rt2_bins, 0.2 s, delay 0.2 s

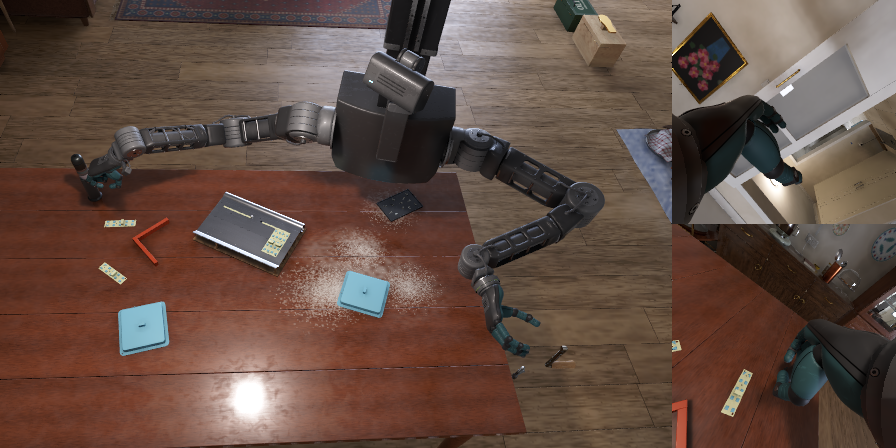R 210 -855 157, 1 -5 -100, 20 -98 5, 7, tips 18 31 107, 18 63 108, 6 44 74, -10 40 66. L 577 389 347, 42 91 0, -91 42 0, 75, tips 15 -2 125, 21 -92 126, 4 -92 125, -12 -92 122. Base. Camera 1141 -77 1419, -60 -2 -80, -15 99 8

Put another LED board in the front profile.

0 128 129 101 128 127 129 235 128 128 128 128 128 128 128 128 128 128 128 128 128 128 128 128 128 128 56 128 128 128 128 128 128 128 128 128 128 128 128 128 128 128
